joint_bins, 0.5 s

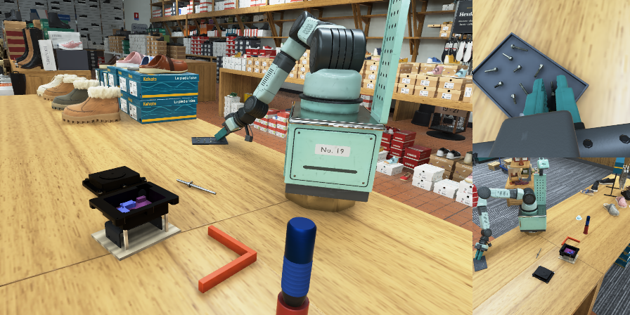R joints 81 74 30 105 -23 -29 -34, 396 -455 21, 70 -30 -65, -39 -92 0, 16. Camera 81 870 389, 17 -93 -32, -98 -19 4

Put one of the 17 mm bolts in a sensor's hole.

128 129 128 127 128 128 128 37
